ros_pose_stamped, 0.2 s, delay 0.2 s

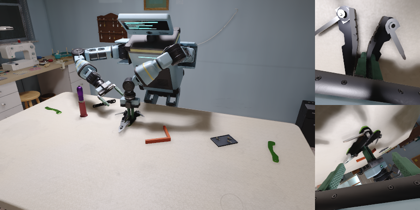R 466 -126 106, 18 84 -52, -87 38 32, 110. L 512 7 24, -1 0 -100, -16 99 0, 8. Base. Camera 1523 535 601, -86 -30 -40, -33 94 0
right_pose: {position: {x: 0.4659, y: -0.1260, z: 0.1062}, orientation: {x: -0.409, y: 0.769, z: 0.376, w: 0.315}}
right_gripper: {position: 0.1100}
left_pose: {position: {x: 0.5124, y: 0.0066, z: 0.0239}, orientation: {x: 0.078, y: -0.997, z: 0.000, w: 0.003}}
left_gripper: {position: 0.0075}
base: {forward: 0.0000, left: 0.0000, turn_left: 0.000}

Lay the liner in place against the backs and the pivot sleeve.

right_pose: {position: {x: 0.4661, y: -0.1261, z: 0.1063}, orientation: {x: -0.409, y: 0.769, z: 0.376, w: 0.315}}
left_pose: {position: {x: 0.5125, y: 0.0058, z: 0.0277}, orientation: {x: 0.078, y: -0.997, z: 0.001, w: 0.003}}
left_gripper: {position: 0.0225}
base: {forward: 0.0000, left: -0.0002, turn_left: 0.000}
